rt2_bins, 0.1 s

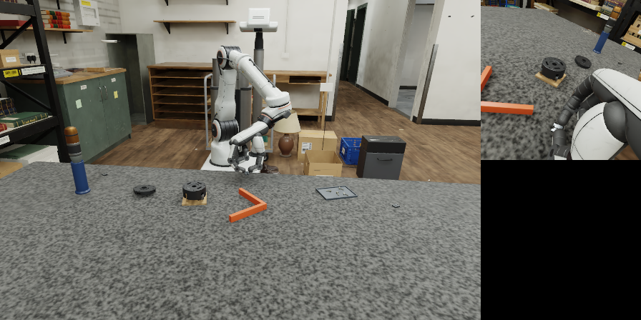R 567 160 41, 34 5 -94, 35 -93 8, 1, tips 24 50 155, 26 79 157, 9 64 89, -14 61 79, -31 60 72. Base. Camera 1567 256 487, -92 -11 -36, -12 99 1

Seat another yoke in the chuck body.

0 134 121 131 122 137 132 255 128 128 128 128 128 128 128 128 128 128 128 128 128 128 128 128 128 128
